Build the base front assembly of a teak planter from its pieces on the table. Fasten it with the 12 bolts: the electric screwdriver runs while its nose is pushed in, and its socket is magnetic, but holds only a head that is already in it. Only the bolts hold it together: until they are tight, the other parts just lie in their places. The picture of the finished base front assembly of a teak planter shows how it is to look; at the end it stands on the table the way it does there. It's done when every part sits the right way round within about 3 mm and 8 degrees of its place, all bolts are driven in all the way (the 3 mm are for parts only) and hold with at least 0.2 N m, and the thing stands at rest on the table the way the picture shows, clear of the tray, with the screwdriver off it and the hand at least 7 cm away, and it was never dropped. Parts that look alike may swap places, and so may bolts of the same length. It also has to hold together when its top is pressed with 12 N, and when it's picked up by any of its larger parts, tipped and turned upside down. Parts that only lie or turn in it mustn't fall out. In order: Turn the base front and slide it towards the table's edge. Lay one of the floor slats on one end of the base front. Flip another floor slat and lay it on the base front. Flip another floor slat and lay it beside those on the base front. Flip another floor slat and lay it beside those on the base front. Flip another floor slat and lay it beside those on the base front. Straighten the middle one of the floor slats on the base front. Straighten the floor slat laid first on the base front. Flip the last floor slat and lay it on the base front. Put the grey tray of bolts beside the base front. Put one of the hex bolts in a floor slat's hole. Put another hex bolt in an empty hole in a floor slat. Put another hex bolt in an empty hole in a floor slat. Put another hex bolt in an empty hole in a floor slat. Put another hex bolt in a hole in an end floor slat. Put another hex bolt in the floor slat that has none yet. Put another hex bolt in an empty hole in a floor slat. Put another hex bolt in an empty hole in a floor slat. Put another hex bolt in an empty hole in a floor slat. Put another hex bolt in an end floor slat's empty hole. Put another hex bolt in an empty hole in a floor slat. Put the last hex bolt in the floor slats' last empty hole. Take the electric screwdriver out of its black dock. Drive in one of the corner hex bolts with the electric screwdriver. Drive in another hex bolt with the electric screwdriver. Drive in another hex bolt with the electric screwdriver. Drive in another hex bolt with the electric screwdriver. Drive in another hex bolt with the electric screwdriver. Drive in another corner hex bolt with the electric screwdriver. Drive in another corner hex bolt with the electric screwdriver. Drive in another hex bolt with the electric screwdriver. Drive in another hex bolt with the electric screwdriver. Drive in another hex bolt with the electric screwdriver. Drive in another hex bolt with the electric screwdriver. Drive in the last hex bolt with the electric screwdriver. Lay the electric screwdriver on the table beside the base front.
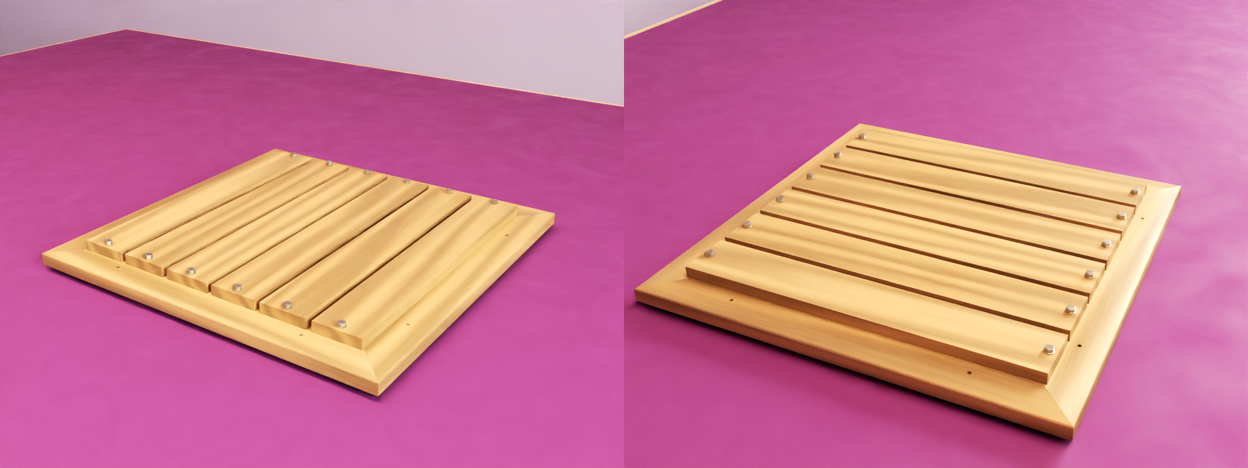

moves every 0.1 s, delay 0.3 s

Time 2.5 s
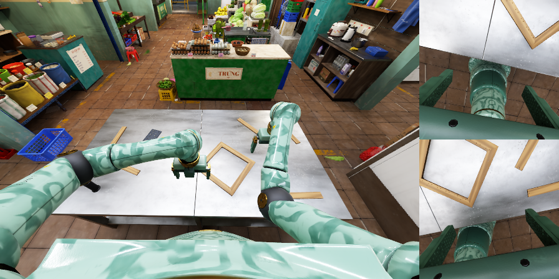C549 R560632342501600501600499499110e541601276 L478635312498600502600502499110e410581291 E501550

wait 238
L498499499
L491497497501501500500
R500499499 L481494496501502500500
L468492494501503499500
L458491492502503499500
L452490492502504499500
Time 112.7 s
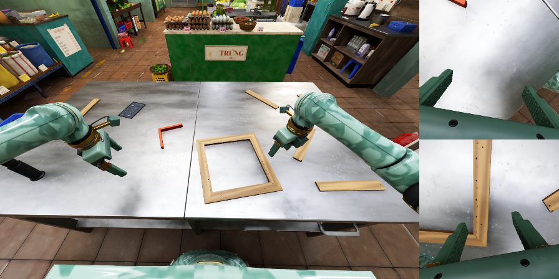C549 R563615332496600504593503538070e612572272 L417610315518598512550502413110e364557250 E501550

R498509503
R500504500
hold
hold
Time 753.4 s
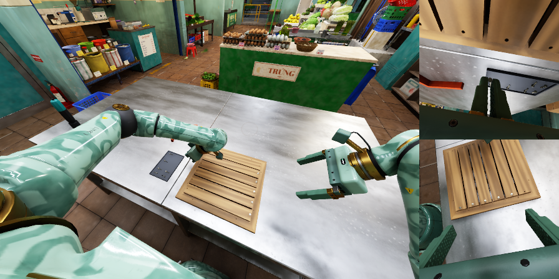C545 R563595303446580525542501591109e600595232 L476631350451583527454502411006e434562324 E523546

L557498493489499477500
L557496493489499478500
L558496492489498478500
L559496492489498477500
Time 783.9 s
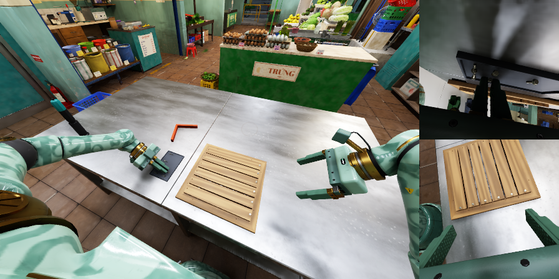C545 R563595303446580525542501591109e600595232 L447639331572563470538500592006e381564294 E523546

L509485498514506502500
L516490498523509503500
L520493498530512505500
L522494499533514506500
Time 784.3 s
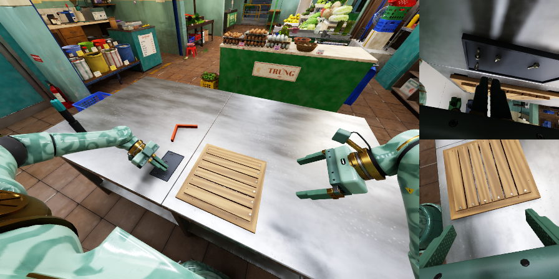C545 R563595303446580525542501591109e600595232 L448633331571566473540494591006e378559292 E523546

L523495498533515508500
L523496497532516509500
L524496498530516511500e505502507
L523496499528516512500
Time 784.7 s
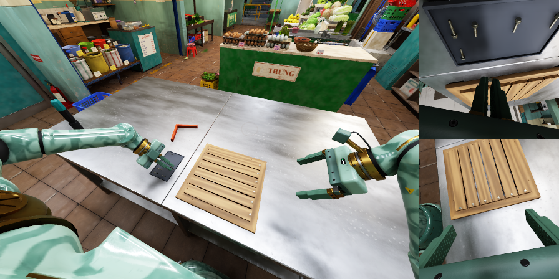C545 R563595303446580525542501591109e600595232 L456631331561579493558462572006e376555291 E523546

L522496499528517515500
L522497499528519517500
L522496500526519519500
L522496500525518521500
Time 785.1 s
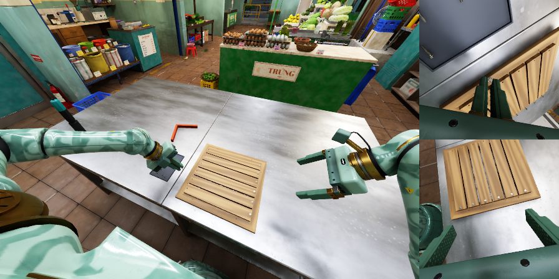C545 R563595303446580525542501591109e600595232 L466629331548587515579450535006e379558295 E523546

L520496499523517521500
L517498499519515519500
L511505500513510513500
L506511500507506507500
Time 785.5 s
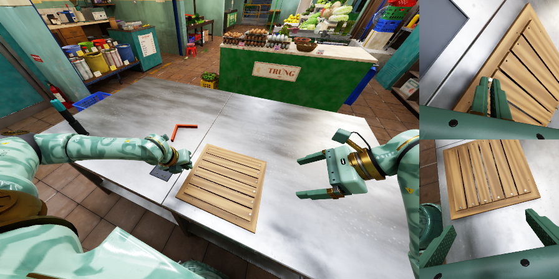C545 R563595303446580525542501591109e600595232 L476627331530588537595469495006e390568303 E523546

L502511500
L500508499501501501500
hold
L499501500
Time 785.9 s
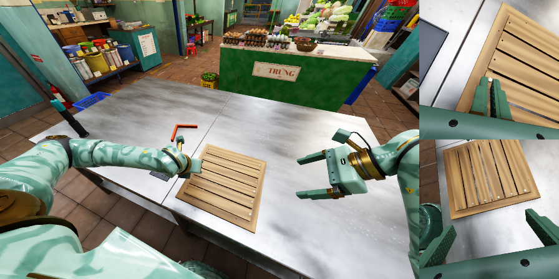C545 R563595303446580525542501591109e600595232 L480629331521585548597488479006e397574305 E523546

hold
L500500500
hold
hold
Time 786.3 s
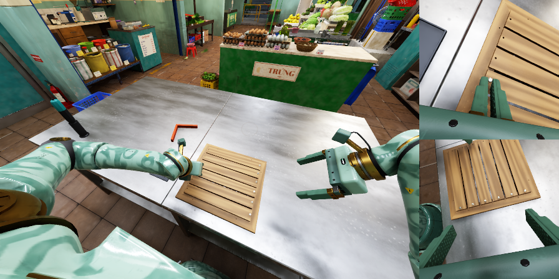C545 R563595303446580525542501591109e600595232 L480631331521585548597488478006e397575305 E523546

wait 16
L500500500500500501500
L500501499500500502500
L501502499501499503500
L500502498501499503500
L500502499500500503500
L500502499
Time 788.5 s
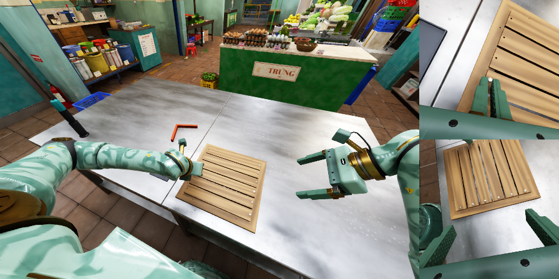C545 R563595303446580525542501591109e600595232 L481631331519585549597491479006e399576305 E523546

L500501500
hold
L500500500
L500501499
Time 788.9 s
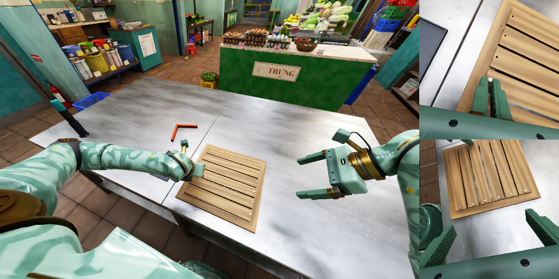C545 R563595303446580525542501591109e600595232 L481632331516586549598493479006e400577306 E523546

hold
L500501499
L500502500
hold
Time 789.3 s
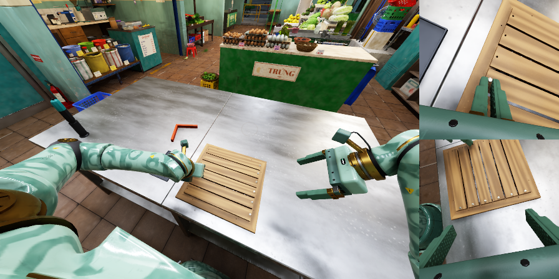C545 R563595303446580525542501591109e600595232 L481632331516586549598493479006e400577306 E523546

L500501500
hold
hold
hold
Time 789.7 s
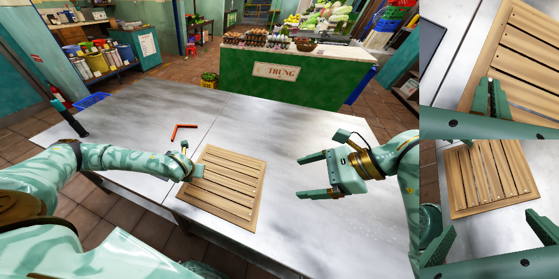C545 R563595303446580525542501591109e600595232 L481633331516586549598493479006e400577305 E523546

hold
hold
hold
hold
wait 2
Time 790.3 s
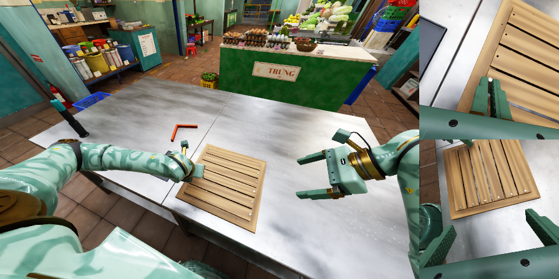C545 R563595303446580525542501591109e600595232 L481633331516586549598493479006e400577305 E523546

hold
hold
hold
hold
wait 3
